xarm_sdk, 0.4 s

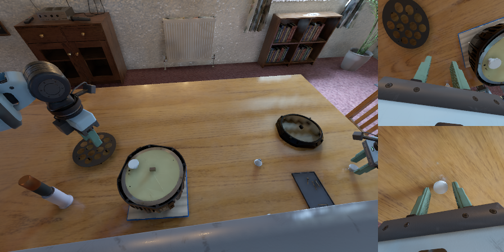R 366 -718 36, -1 0 -100, 86 -51 -1, 48. L 482 257 221, 0 0 -100, -59 -81 0, 42. Base. Camera 147 -10 629, 65 -8 -75, -12 -99 0
right.set_servo_cartesian([366.0, -717.8, 36.3, -179.7, 0.0, 59.6])
right.set_gripper_position(369)
left.set_servo_cartesian([482.1, 256.9, 221.2, 179.9, -0.1, -36.2])
left.set_gripper_position(322)
base.move(0.0, 0.0, 0.0)

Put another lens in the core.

right.set_servo_cartesian([367.0, -718.1, 26.7, -179.7, 0.1, 59.6])
left.set_servo_cartesian([481.9, 256.8, 221.3, 179.8, 0.0, -36.2])
base.move(-0.2, 0.1, 0.0)
